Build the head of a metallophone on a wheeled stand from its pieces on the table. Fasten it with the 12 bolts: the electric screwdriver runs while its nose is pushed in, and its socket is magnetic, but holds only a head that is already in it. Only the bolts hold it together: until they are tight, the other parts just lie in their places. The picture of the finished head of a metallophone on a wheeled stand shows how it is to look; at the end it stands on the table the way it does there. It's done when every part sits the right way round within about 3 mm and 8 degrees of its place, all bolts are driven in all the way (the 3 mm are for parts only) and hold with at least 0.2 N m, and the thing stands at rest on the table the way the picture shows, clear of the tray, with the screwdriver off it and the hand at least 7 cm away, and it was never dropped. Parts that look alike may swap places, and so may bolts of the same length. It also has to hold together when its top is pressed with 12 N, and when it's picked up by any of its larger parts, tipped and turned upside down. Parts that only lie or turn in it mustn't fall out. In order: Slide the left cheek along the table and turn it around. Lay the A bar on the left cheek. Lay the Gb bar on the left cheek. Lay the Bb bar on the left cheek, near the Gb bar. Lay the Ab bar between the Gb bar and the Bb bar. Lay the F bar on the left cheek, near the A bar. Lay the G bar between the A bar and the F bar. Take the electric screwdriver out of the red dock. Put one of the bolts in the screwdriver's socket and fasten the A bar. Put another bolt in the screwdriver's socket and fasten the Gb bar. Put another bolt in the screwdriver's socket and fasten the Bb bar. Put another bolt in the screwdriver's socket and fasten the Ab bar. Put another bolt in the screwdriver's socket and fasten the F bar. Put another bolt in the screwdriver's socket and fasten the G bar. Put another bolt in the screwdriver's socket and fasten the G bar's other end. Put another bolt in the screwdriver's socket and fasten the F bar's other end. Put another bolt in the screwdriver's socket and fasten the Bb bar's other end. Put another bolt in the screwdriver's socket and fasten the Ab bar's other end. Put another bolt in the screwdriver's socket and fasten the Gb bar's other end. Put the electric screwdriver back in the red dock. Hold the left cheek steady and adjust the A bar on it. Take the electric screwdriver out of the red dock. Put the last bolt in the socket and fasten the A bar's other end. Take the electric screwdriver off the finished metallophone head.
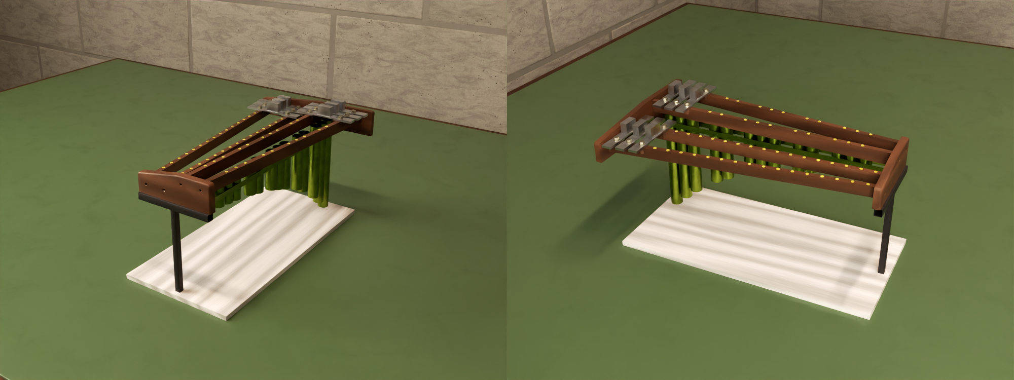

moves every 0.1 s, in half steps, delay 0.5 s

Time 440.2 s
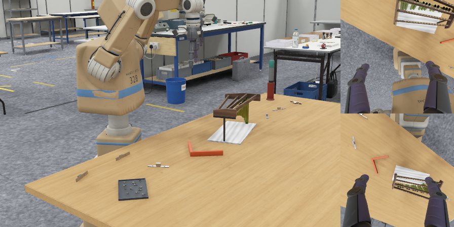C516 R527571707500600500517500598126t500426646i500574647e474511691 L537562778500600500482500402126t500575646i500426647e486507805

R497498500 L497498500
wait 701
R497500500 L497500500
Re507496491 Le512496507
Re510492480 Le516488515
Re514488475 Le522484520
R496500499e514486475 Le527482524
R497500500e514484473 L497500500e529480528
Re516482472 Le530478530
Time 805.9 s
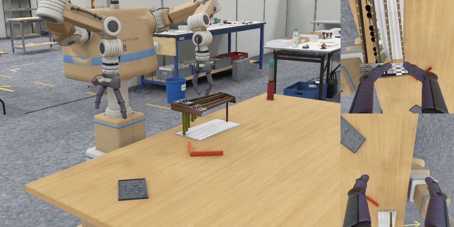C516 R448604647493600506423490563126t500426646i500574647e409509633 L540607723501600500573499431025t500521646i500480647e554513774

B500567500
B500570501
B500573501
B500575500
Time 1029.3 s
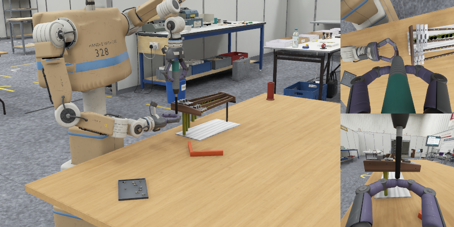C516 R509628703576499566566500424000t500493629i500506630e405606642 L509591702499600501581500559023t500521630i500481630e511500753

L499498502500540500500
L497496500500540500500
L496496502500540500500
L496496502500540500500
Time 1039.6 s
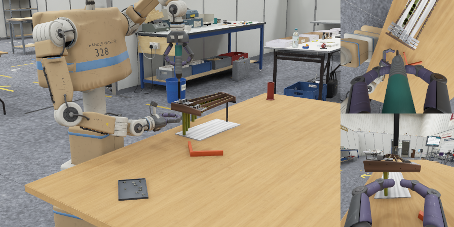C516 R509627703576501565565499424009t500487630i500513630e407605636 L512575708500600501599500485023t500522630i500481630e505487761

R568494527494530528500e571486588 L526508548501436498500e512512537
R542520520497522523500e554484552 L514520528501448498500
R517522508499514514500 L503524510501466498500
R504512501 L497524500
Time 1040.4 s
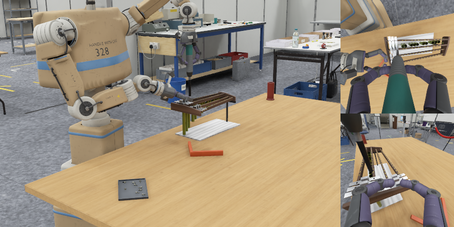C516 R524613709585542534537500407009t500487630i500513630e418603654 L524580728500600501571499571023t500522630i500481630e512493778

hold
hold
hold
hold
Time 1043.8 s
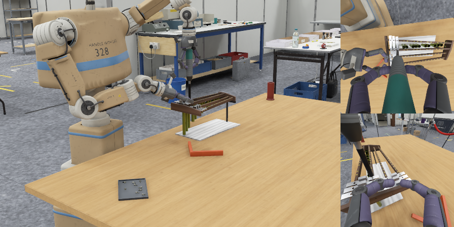C516 R524613709585542533537499407009t500487630i500513630e418603654 L524582727500600501571500571023t500522630i500481630e513495777

hold
hold
hold
hold
hold
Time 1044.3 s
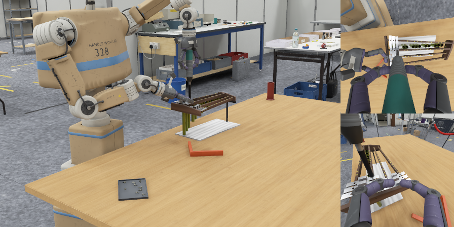C516 R524613709585542533537499407009t500487630i500513630e418603654 L524583727500600501571500571023t500522630i500481630e513495777

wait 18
L497496500
L496498502
L494500501
L496502499
hold
hold
hold
hold
hold
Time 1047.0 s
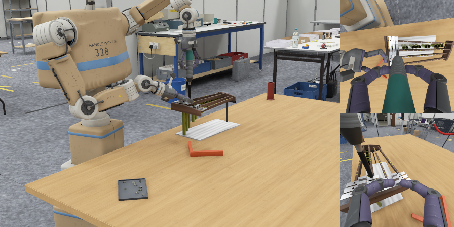C516 R524613709585542533537499407009t500487630i500513630e418603654 L524583727500600501571500571023t500522630i500481630e513495777

hold
Li500521488
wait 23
L497496500
L498492499
hold
L497494498
L496498499
L497500498
L497500498
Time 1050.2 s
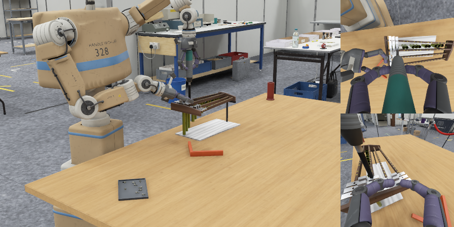C516 R524614709585542533537499407009t500487630i500513630e418603654 L524583727500600501571500571023t500522630i500481630e513495778

hold
hold
hold
hold
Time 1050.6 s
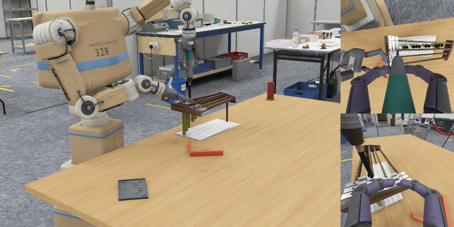C516 R524613709585542533537499407009t500487630i500513630e418603654 L524583727500600501571500571023t500522630i500481630e514495777

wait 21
L497498500
L497502500
L497504500
L497506500
Lt500487493
L497504500
L496504499
hold
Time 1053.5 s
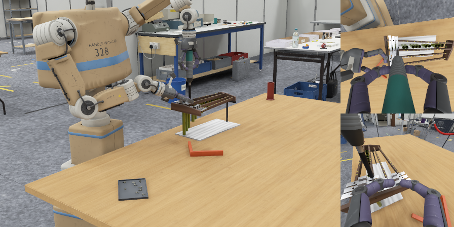C516 R524613709585542533537499407009t500487630i500513630e418603654 L524584727500600501571500571023t500522630i500481630e514496777

hold
hold
hold
L497502500
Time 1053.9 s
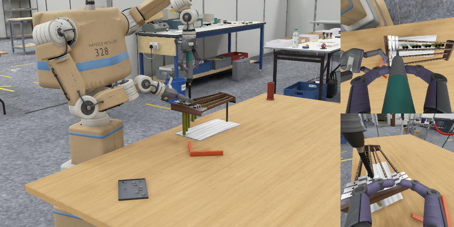C516 R524613709585542533537499407009t500487630i500513630e418603654 L524584727500600501571500571023t500522630i500481630e514496777

hold
hold
hold
hold
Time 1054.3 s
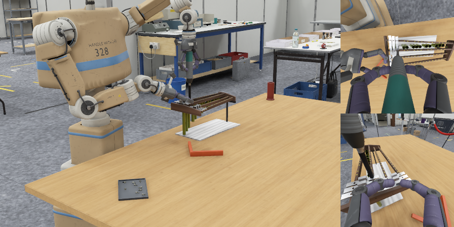C516 R524613709585542533537499407009t500487630i500513630e418603654 L524584727500600501571500571023t500522630i500481630e514496777

hold
hold
hold
hold
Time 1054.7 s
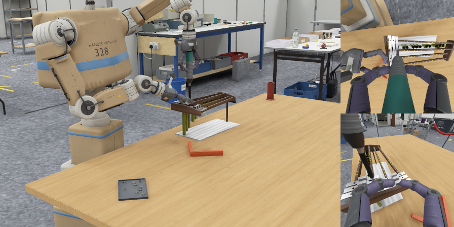C516 R524613709585542533537499407009t500487630i500513630e418603654 L524585727500600501571500571024t500522630i500481630e514496777

hold
hold
hold
hold
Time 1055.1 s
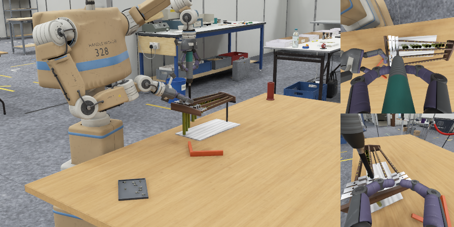C516 R524613709585542533537499407009t500487630i500513630e418603654 L524585727500600501571500571023t500522630i500481630e514496777

hold
hold
hold
hold
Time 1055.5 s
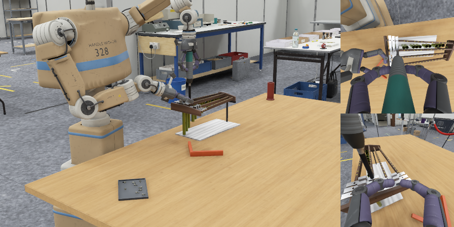C516 R524613709585542533537499407009t500487630i500513630e418603654 L524585727500600501571500571023t500522630i500481630e514496777

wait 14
L497502500
L497506500
L497510500
L497512500
L497512500
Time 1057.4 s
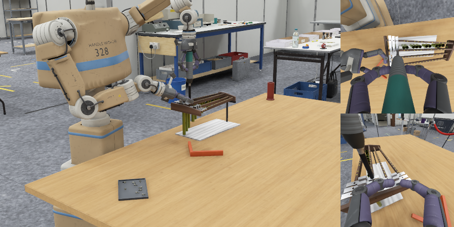C516 R524613709585542533537499407009t500487630i500513630e418603654 L524585727500600501571500571023t500522630i500481630e514496777

L497512500i500520489
L497514500
hold
L498516503
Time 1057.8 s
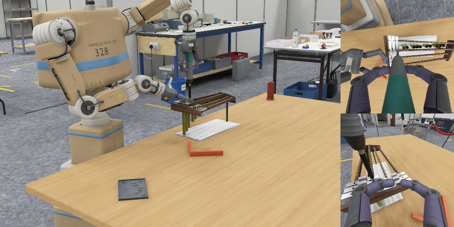C516 R524613709585542533537499407009t500487630i500513630e418603654 L524585727500600501571500571024t500522629i500481630e514497777

hold
hold
hold
L496516502
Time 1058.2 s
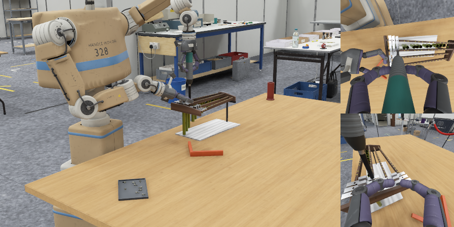C516 R524613709585542533537500407009t500487630i500513630e418603654 L524586727500600501571500571024t500522629i500481629e514497777

hold
hold
hold
hold
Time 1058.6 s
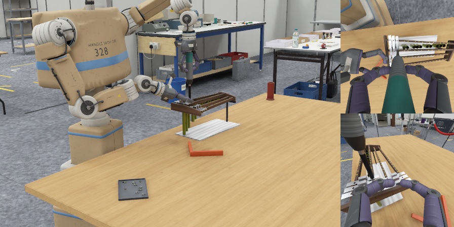C516 R524613709585542533537500407009t500487630i500513630e418603654 L524586727500600501570500571024t500522629i500481629e515497777

hold
hold
hold
hold
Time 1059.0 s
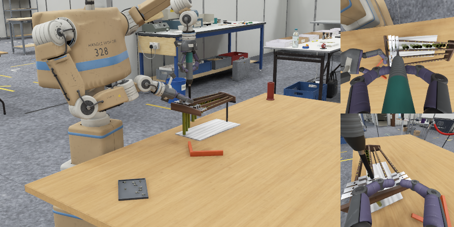C516 R524613709585542533537500407009t500487630i500513630e418603654 L524586727500600501571499571024t500522629i500481629e515497777

hold
L498518503
hold
L498516503
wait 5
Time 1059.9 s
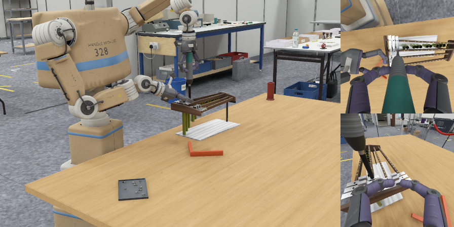C516 R524613709585542533537500407009t500487630i500513630e418603654 L524586727500600501571499571024t500522629i500481629e515497777

L496518502
hold
hold
L498516503
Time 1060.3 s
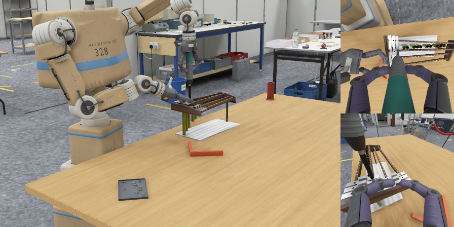C516 R524613709585542533537500407009t500487630i500513630e418603654 L524586727500600501571500571024t500522629i500481629e515497777

hold
hold
hold
hold
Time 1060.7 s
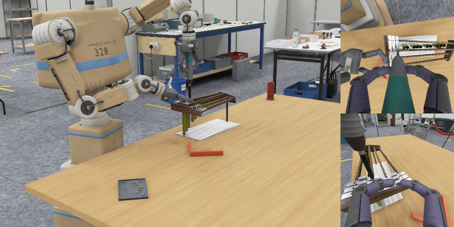C516 R524613709585542533537500407009t500487630i500513630e418603654 L524586727500600501571499571024t500522629i500481629e515497777

L498518503
hold
hold
hold
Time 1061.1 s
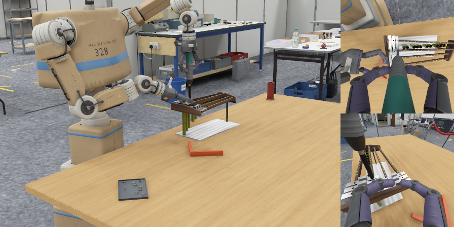C516 R524613709585542533537500407009t500487630i500513630e418603654 L524586727500600501571500571024t500522629i500481629e515497777

hold
Le548604507
hold
L501518506
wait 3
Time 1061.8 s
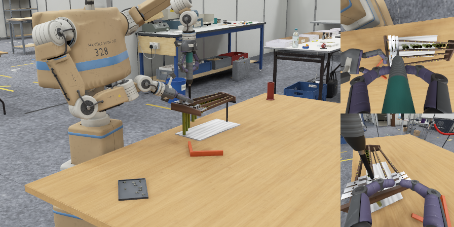C516 R524613709585542533537500407009t500487630i500513630e418603654 L524586726500600501571500571024t500522629i500482629e518503777

hold
hold
hold
hold
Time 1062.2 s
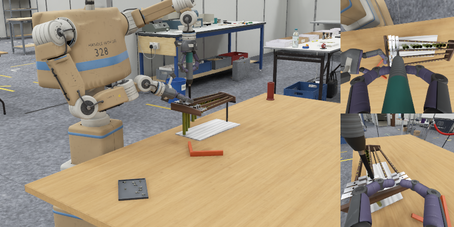C516 R524613709585542533537499407009t500487630i500513630e418603654 L524586727500600501571500571024t500522629i500481629e520509778

hold
hold
hold
hold
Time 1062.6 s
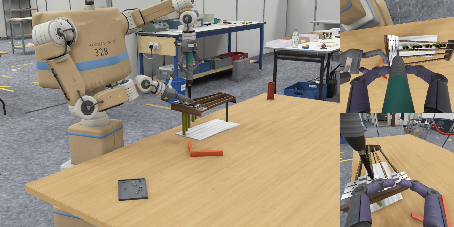C516 R524613709585542533537500407009t500487630i500513630e418603654 L524586727500600501571500571024t500522629i500481629e520509778

L498516503
L498506503
L499496507500500500500e495490509
L505494514494500505500e494486528
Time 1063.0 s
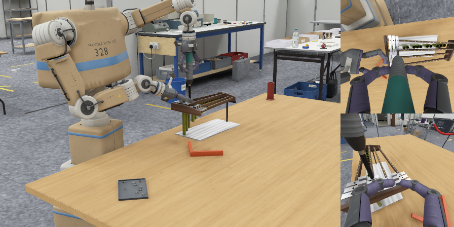C516 R524613709585542533537500407009t500487630i500513630e418603654 L524586727500600501571500571024t500522629i500481629e520509778

L511496519487500510500e496492545
L519502525483500515500e496500555
L522506527481500518500e496508558
L524508528480500520500e496512555
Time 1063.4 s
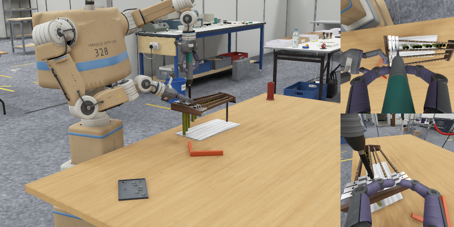C516 R524614709585542533537500407009t500487630i500513630e418603654 L524586727500600500571500571024t500522629i500481630e520508779

L524508528480500520500
L520508523482500517500
L515508519486500515500
L509502512493500509500i500521488
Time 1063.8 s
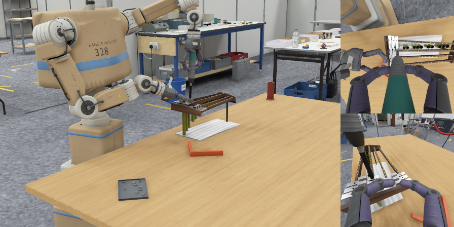C516 R524613709585542533537499407009t500487630i500513630e418603654 L528586732487598487570518569024t500521629i500481630e518507790

L502494504
L498486503
L499476504
L501466506
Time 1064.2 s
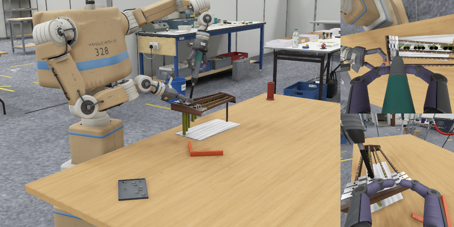C516 R524613709585542533537499407009t500487630i500513630e418603654 L532587736477594476567534566024t500521630i500481630e518511798

L504462505
L500474503
hold
hold
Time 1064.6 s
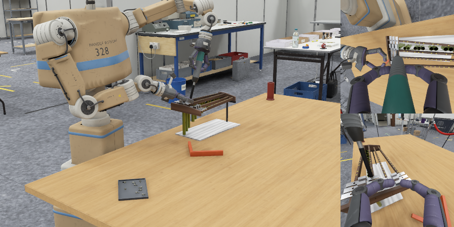C516 R524613709585542533537499407009t500487630i500513630e418603654 L533584737475593475566536566024t500522630i500481630e517510799

hold
hold
L496494499
hold
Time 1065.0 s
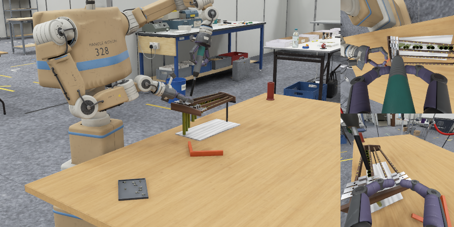C516 R524613709585542533537499407009t500487630i500513630e418603654 L534580738475594475566535566024t500522630i500481630e517508799

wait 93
R493494489494496498500 L495492494504500495500i500521487
R483488467480482490500e500504444 L489482479511504486500e493468469
R474486439466466481500 L481472462519506479500e489446446
R464490416454456477500 L474466452525508474500e482436425
R458494404448450475500 L472464451526508472500e475434415
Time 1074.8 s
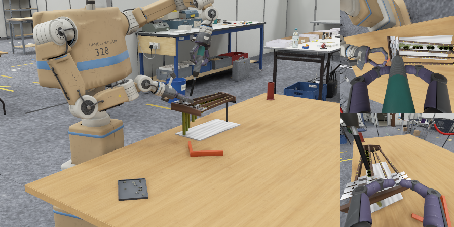C516 R524613709585542533537499407009t500487630i500513630e418603654 L534580738475594475566535566024t500522630i500481630e517508799

R458496401447446477500 L478468460524508476500
R458496401447444477500 L484474472516506482500
R458498404449446481500 L493486487507502491500
R457496406449446481500
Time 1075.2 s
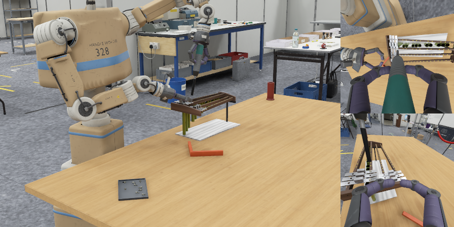C516 R521612701582541539550480416010t500487630i500513630e417603637 L532577733485598485571522567023t500522630i500481630e514498789

R458494407451448485500
R458494401451446485500
R458496401454448487500
R458496401455450490500
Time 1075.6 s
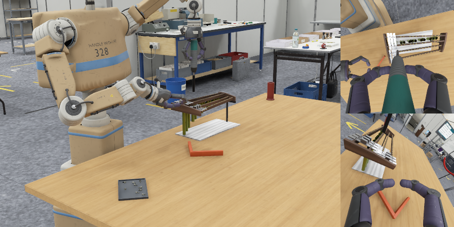C516 R511611678571546554569440460010t500487630i500513630e415592610 L529572725500600501576499565023t500522630i500481630e510491777

R459496405456452494500
R460496408457452497500
R458496407458452498500e516428469
R458494407460454499500e515422471
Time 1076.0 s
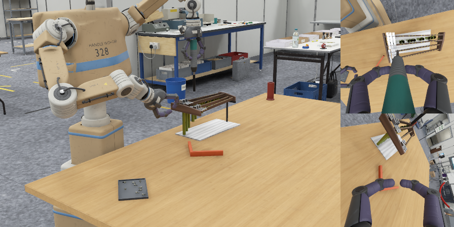C516 R502612658556558559567426509010t500487630i500513630e413577593 L529572725500600500576499565023t500522630i500481630e510491777

R457494406460456502500e517416475
R454492406462458506500e518414481
R456492410464462510500e520418488
R456492410464464510500e522422494 Le501498493
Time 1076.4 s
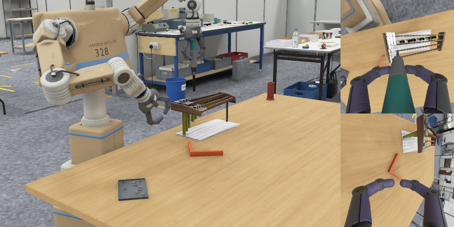C516 R494612640542572556555431547010t500487630i500513630e414563585 L529572725500600500576499565023t500522630i500481630e510490777

R455494407466466511500e523426500
R459498410469468514500e528434506
R461516414471472518500e536448513
R468538427472474519500e545468517
